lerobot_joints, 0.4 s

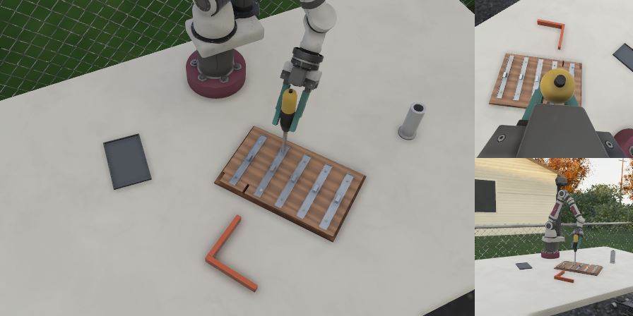R joints -32 17 132 -74 52 120, 334 35 151, 38 -48 -79, -79 -62 0, 32. Camera 942 -367 1071, -51 23 -83, 42 91 0
{"j1.pos": -31.9, "j2.pos": 16.9, "j3.pos": 132.4, "j4.pos": -73.8, "j5.pos": 51.6, "j6.pos": 120.1, "grip.pos": 40}

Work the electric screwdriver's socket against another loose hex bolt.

{"j1.pos": -32.0, "j2.pos": 15.2, "j3.pos": 131.9, "j4.pos": -72.4, "j5.pos": 52.9, "j6.pos": 117.2, "grip.pos": 0}
